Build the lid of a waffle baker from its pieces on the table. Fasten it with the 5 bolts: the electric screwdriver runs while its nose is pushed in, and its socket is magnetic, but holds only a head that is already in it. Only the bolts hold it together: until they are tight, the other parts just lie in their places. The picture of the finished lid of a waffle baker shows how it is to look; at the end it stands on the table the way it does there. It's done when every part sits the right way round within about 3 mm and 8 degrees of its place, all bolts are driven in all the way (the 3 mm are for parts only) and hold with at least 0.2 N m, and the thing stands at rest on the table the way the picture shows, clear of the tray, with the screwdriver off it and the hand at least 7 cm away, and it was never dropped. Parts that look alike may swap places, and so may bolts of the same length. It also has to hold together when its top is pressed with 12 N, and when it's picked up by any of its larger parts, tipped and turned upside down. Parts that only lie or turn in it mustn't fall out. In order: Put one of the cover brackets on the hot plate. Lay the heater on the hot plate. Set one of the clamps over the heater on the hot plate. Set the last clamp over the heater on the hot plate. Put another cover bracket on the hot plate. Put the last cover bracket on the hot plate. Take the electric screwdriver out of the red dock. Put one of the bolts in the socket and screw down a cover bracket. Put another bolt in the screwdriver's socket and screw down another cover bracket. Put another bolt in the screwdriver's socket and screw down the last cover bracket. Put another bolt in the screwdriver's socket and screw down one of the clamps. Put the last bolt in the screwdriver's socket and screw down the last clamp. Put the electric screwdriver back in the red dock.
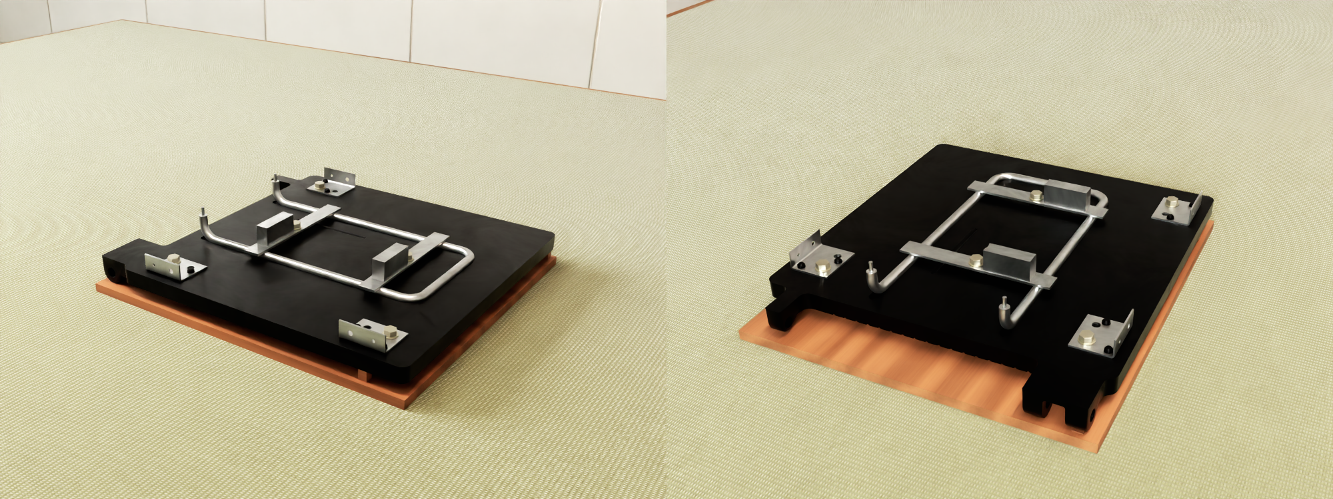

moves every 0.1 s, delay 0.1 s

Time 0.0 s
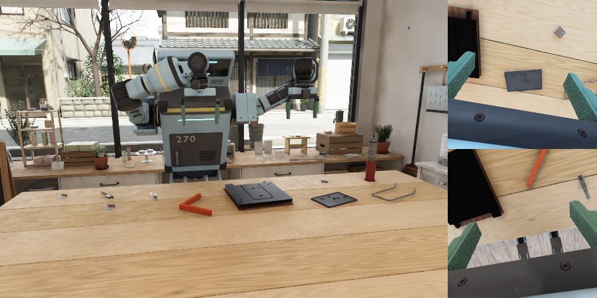C511 R480531523500600499401500486110e409505536 L585532571500600500599500514110e603497643

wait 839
R500500500500500500494
R495502501500502500500e493498500
R486506502500506500488e482495501
R475510502500510500500e468490503
R466515503500514500487e457485507
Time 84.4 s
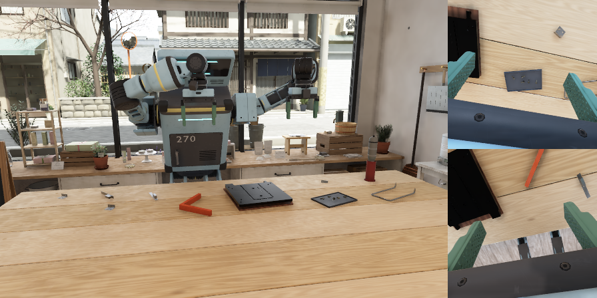C511 R476533524500600499400500492092e401503537 L585533571500600500599500514110e603498643

R459516505500517500500e452488508
R454519506501518500488
R454519506500518500500
R455521506500518500488e454509510
R456519506501518500500
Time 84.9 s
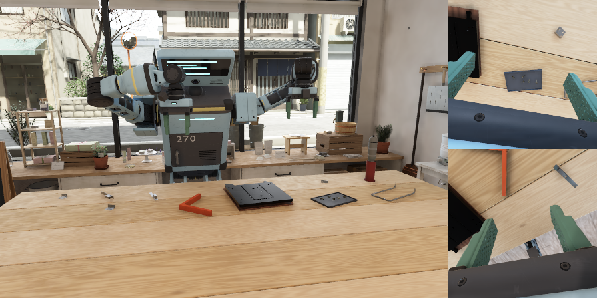C511 R453543526500600499403500524060e375503542 L585533571500600500599500514110e603497643

R457518505501518500491
R456520505500518500500
R454521505500518500491
R454520505500518501500e459513524
R455520505501518501493
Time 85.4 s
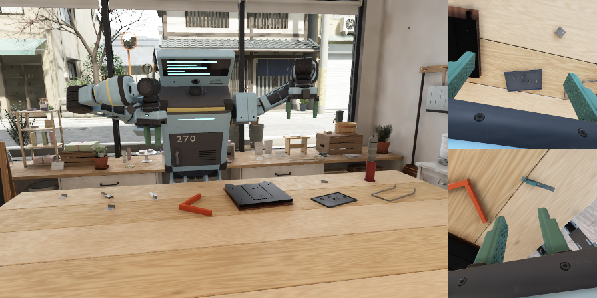C511 R428554529500600499417501556036e352511552 L585533571500600500599500514110e603497643

R457519505500518500500
R456520505500518500494
R455519505500518500500
R454518506500518501496
R455518507501518501500
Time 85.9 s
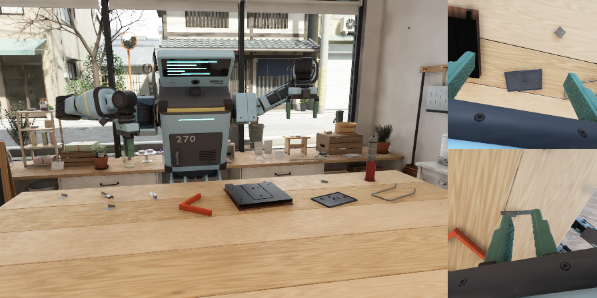C511 R404564532500600499441501580019e333521570 L585532571500600500599500514110e603497643

R456518506501518500497
R455519505500518500500
R454520504500518501500
R454520504500518501500
R455519505500518500500
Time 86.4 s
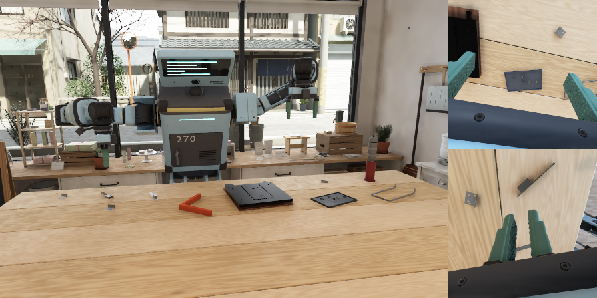C511 R382574535499600500468500595016e324528587 L585532571500600500599500514110e603497643

R455519506500518500500
R454520506500518501503e493512536
R455520506500518501500
R455520506500518500500
R456519505499517500495e498507526
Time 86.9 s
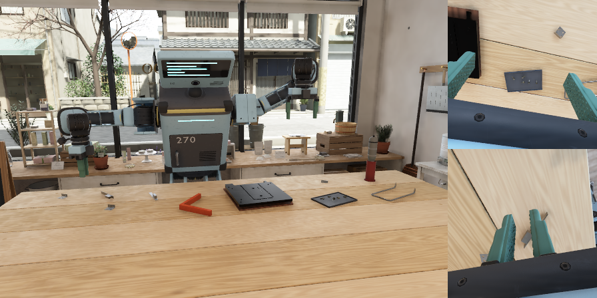C511 R354586539499600501505499600019e319535610 L585532571500600500599500514110e603498643

R457519505499517500500 Le501498500
R463515504500515501500e500505515
R472512502500511501500 Le501497500
R484508501500506500500e500506505
R494502500 Le501497501
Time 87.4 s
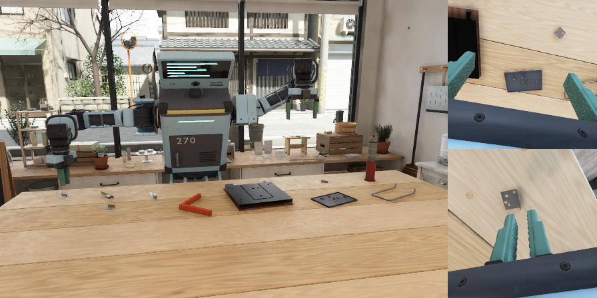C511 R336594541499600501530500595014e319536617 L585533571500600501599500514110e603498643

Re500505501
R501499499500500501500 Le500497501
Re500505500
hold
hold
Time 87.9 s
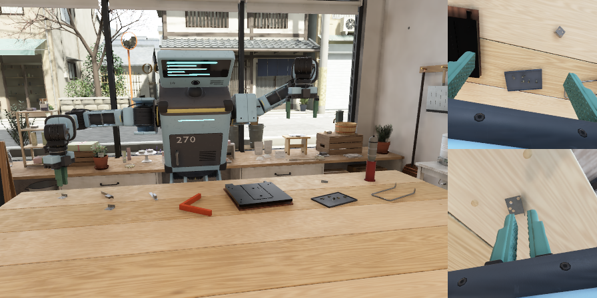C511 R334594541499600500532500595014e319536618 L585532571500600500599500514110e603498643

R500498500
hold
hold
hold
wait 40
R500505500
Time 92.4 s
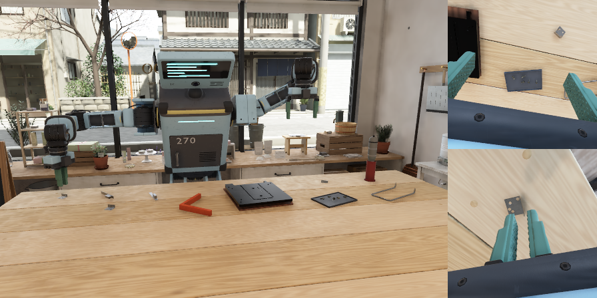C511 R334594541499600500532500595014e319537618 L585532571500600500599500514110e603498643

R501514499
R502519499
R501519499
R500516500
R500513500
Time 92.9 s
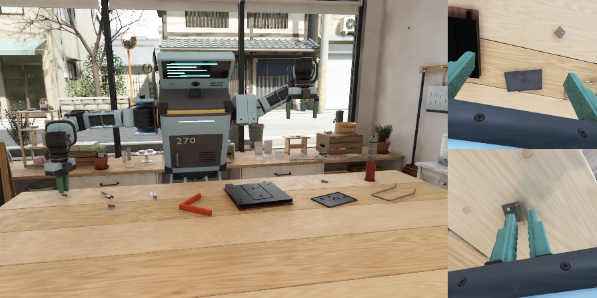C511 R335602541499600501532500595014e319537617 L585532571500600500599500514110e603498643

R501509500
hold
R500500500
R500499500500500500486
hold
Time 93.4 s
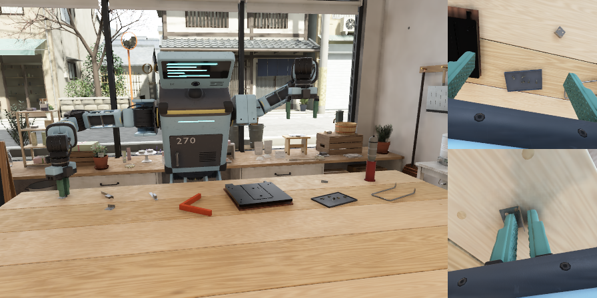C511 R335605541499600501532500595014e319536616 L585532571500600500599500514110e603498643

R500500500
hold
hold
hold
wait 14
R500498500
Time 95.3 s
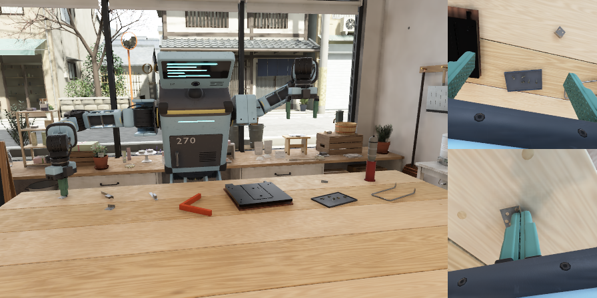C511 R335605541499600501532500595000e319536616 L585532571500600500599500514110e603498643

R500489500
R502478499
R509467499500502500500e500503502
R519463499500506500500
R533472499500510500500
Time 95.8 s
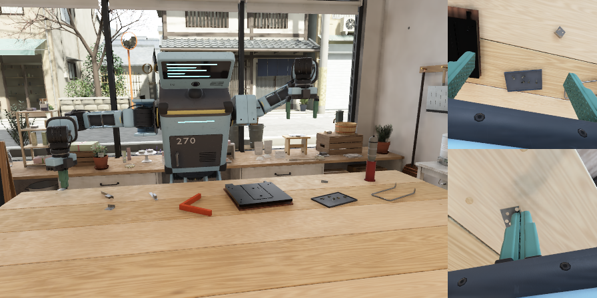C511 R339592541499600500536500593000e319537616 L585533571500600500599500514110e602498643

R544484498500513500500
R549491497501515500500
R550493497501515500500
R551494498500515499500
R552494499500516499500
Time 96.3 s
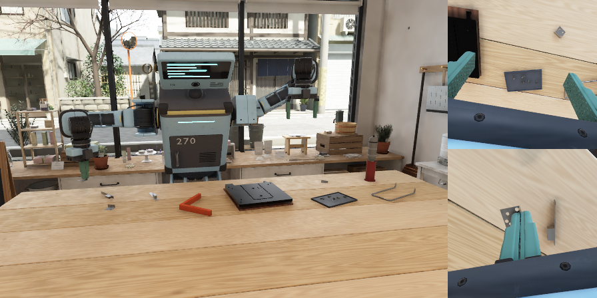C511 R364586539499600501559500581000e320534603 L585532571500600500599500514110e602498643

R551496499500516500500
R551497499500515500500e512491459
R552497499500515500500
R552497498500515499500e520490453
R552499498500516499500
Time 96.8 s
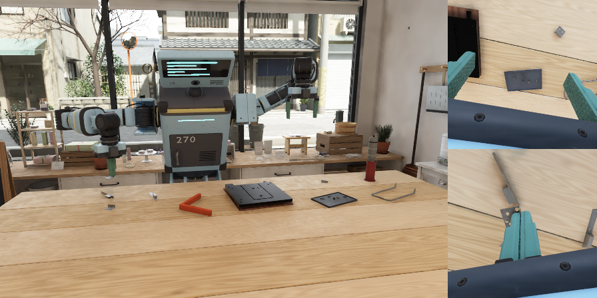C511 R392584538499600501580500560000e327530579 L585533571500600500599500514110e603498643

R552498498500516500500e529490453
R552500499500515500500 Le499502500
R552500498500515500500e537491456
R549501499500515500500 Le499504500
R546499497499514499500e538490467
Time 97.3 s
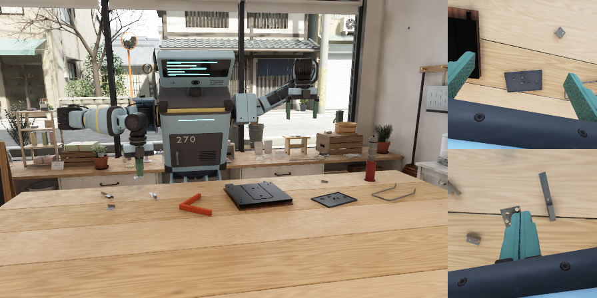C511 R418583537499600501593501538000e342528558 L585532571500600500599500514110e603498643

R535501499500511500500
R523497498500507500500
R510500500500504499500
R503500500500501499500
hold
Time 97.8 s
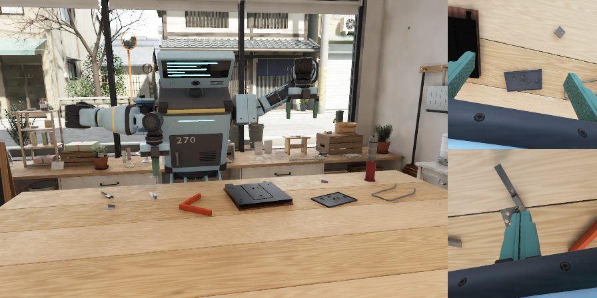C511 R431584536499600502597500524000e356525546 L585532571500600500599500514110e603498643

hold
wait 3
B500502500
B500505500
B500508500
B500511500
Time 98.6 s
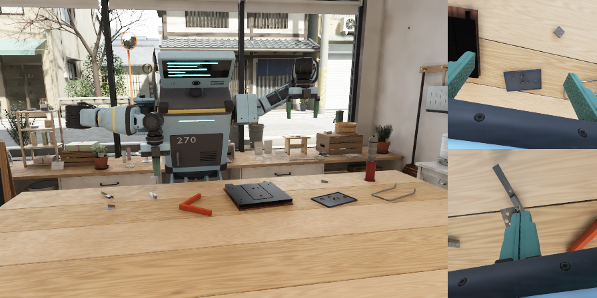C511 R433584536499600502597500524000e358525547 L587532571500600500599500514110e605498643

B500514500
B500516500
B500519500
B500521500
B500523500
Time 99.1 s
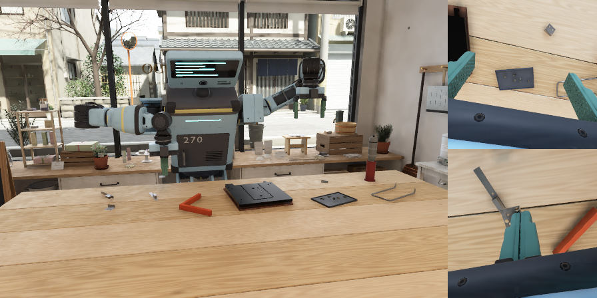C511 R442584538499600502597500524000e367525548 L596532572500600500599500514110e614498645

B500525500
B500528500
B500530500
B500532500
B500533500
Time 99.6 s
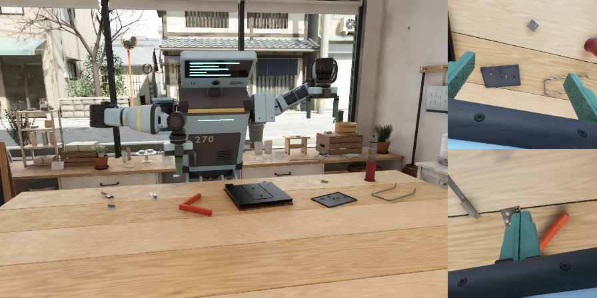C511 R456584540499600502597500524000e379525550 L610532574500600500599500514110e626498646

B500534500
B500536500
B500537500
B500538500
B500539500
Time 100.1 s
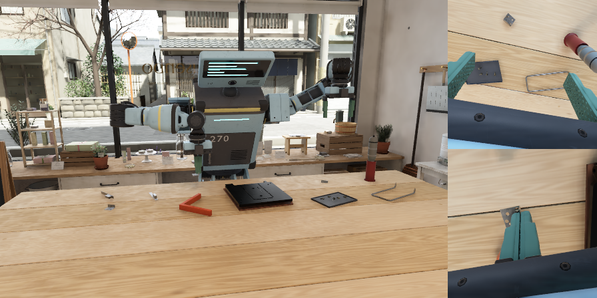C511 R475584542499600502597500524000e398525552 L629532577500600500599500514110e645498649

B500539500
B500539500
B500539500
B500540500
B500540500
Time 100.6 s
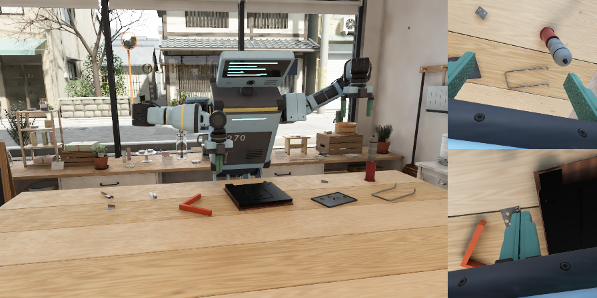C511 R499584546499600502597500524000e423525556 L653532580500600500599500514110e670498653

B500539500
B500538500
B500538500
B500537500
B500535500
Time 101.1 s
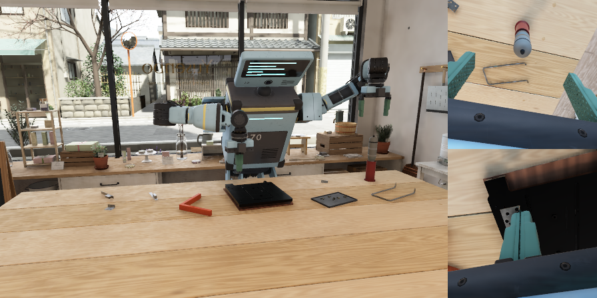C511 R520584549499600502597500524000e444525559 L674532583500600500599500514110e691498656

B500533500
B500532500
B500530500
B500529500
B500527500
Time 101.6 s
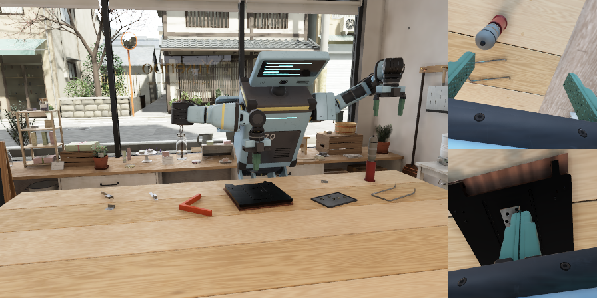C511 R535584551499600502597500524000e458525561 L689532586500600500599500514110e705498658

B500524500
B500522500
B500519500
B500517500
B500515500
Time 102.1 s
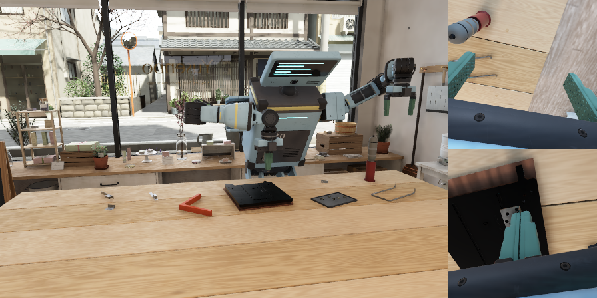C511 R548584553499600502597500524000e473525563 L702533587500600500599500514110e719498660

B500512500
B500509500
B500506500
hold
hold
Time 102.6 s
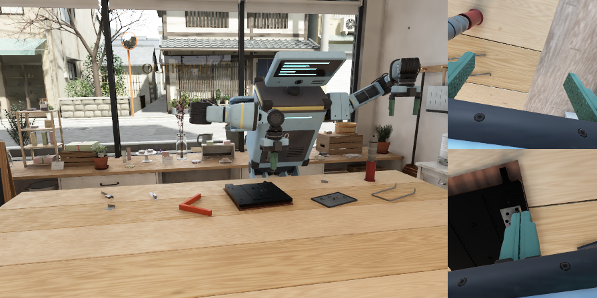C511 R552583553499600502597500524000e477525564 L706533588500600500599500514110e724498660

hold
hold
hold
hold
hold
hold
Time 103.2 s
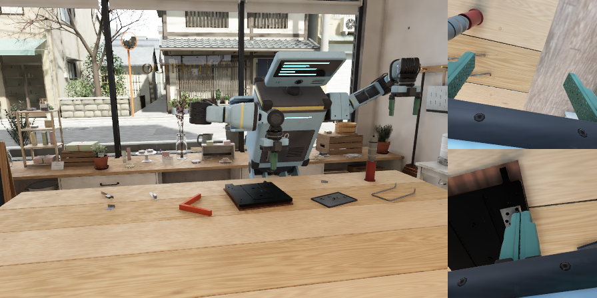C511 R552584553499600502597500524000e477525564 L706532588500600500599500514110e724498660

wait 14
L501501500
L503503500500500501500
L505506500499500502500
L508509499499500503500e504511503
L510512499499501503500
L511516498498501504500e506517503
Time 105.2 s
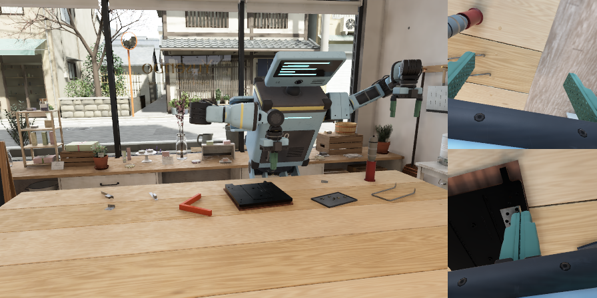C511 R552584553499600502597500524000e477525564 L709536588497600499599503514110e726503661

L511520497498502505500
L511524496498503506500e508525501
L510527494498504506500
L508530491498505506500e508531495
L504534488498506506500e507534491
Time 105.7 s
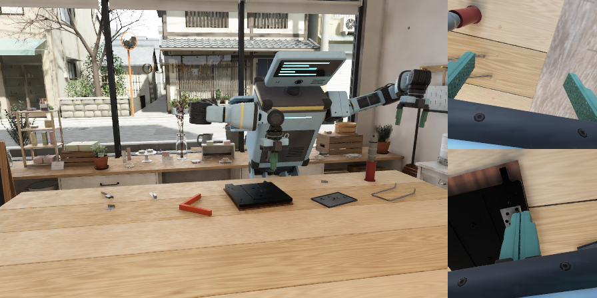C511 R552583553499600502597500524000e477525564 L714546586487599496599513509110e729514661

L500537484498508506500e506534488
L495537482498510506500
L490537479498511505500e503533479
Re500499500 L486537475498512504500e501532475
L481537471498515503500e499528470
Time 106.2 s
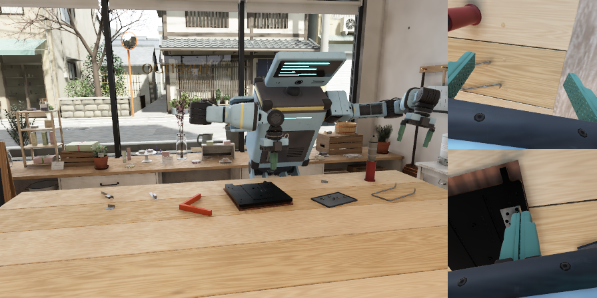C511 R552583554499600502597500524000e477524564 L713566577475597496597525492110e732533653

L475536468497517501500e497528465
L472532467497518500500e495524461
Re500497500 L468530466497520498500e492520458
L467525466497520497500e489515457
L466522467497521495500e487510457
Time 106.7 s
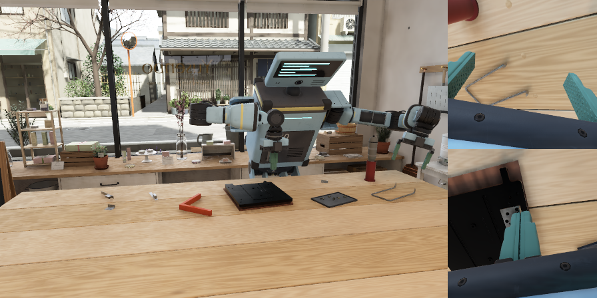C511 R552584553499600502597500524000e477525564 L699585560473596501588525461110e729547633

L467518469497520494500e486505459
L467514471496520493500e484502461
L470510474496519493500e484498465
L473508477497517493500e484496468
L478505480497515492500e485495473
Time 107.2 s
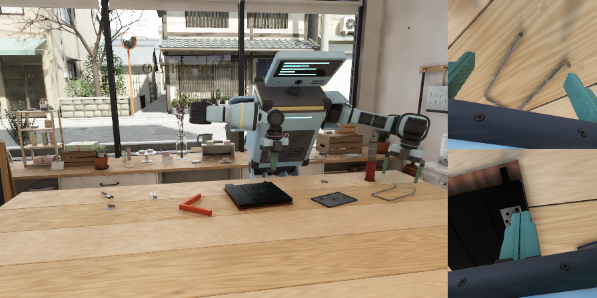C511 R552583553499600502597500524000e477525564 L681594543485599504569513429110e721549611

L481503483497513493500e487494477
L485502486497511494500
L488501489498509494500e491494485
L491500492499507496500
L495500495499504497500
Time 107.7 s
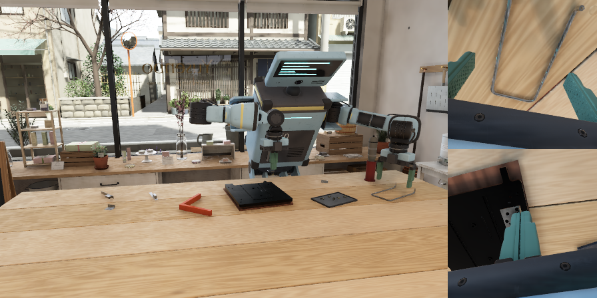C511 R552584553499600502597500524000e477525564 L671596535498600501551502414110e713546599

hold
L499500500
hold
hold
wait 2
R500501500
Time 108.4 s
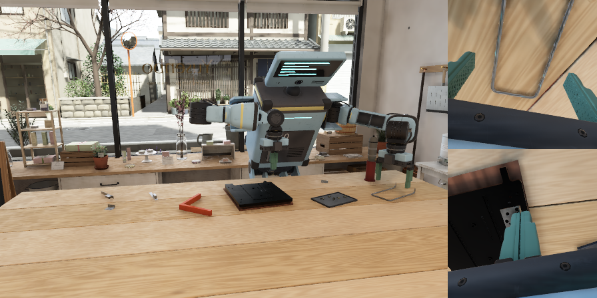C511 R552584553499600502597500524000e477525564 L670596533501600500548500412110e712546597

R500506500
R500513500
R500521500
R500525499
R500522500
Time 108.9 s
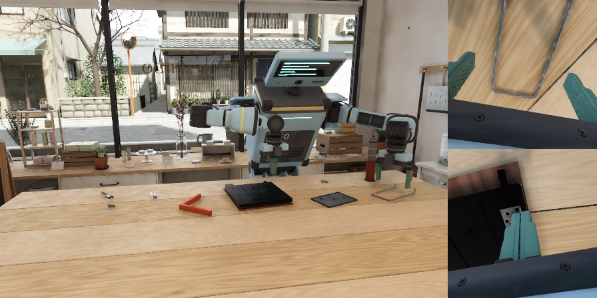C511 R552590553499600502597500524000e477528563 L670596533501600500548500412110e712546597

R500516501
R500508501
hold
hold
hold
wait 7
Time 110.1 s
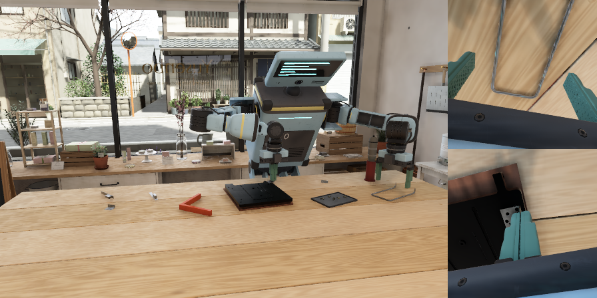C511 R552596553499600502597500524000e477532563 L670596533501600500548500412110e712546597

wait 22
R499501500
R499503500
R499506500
R499506500
R499505500
R500503500
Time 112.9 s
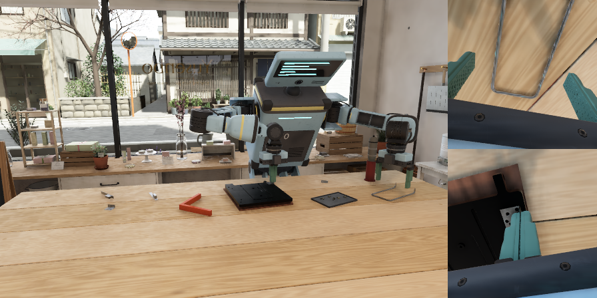C511 R552598553499600502597500524000e477533563 L670596533501600500548500412110e712546597

R500503500
R500503500
R500503500
R500504500
R500500500
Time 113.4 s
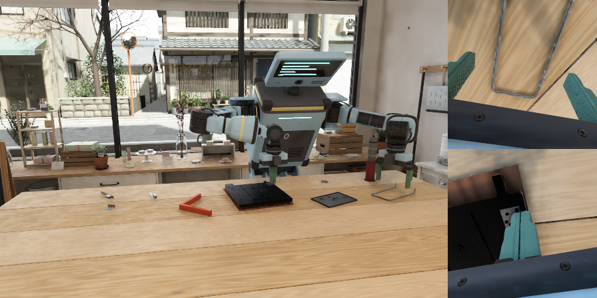C511 R552599553499600502597500524000e477533563 L670595533501600500548500412110e712546597

hold
hold
hold
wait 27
R500501500500500500514
R500501500500500500511
